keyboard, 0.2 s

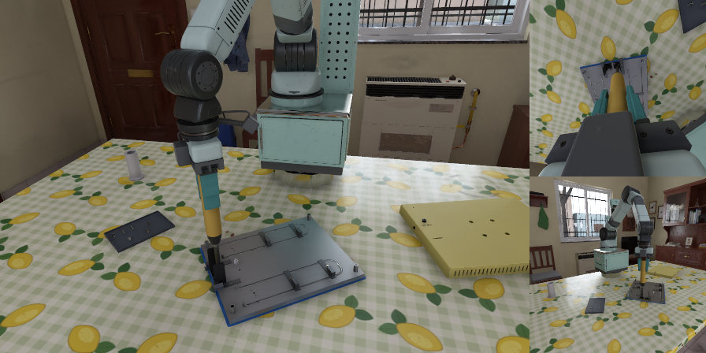R -116 329 552, 1 100 0, -37 0 93, 31. Camera 1282, -2 46 89, 100 4 0

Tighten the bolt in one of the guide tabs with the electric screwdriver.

> x31
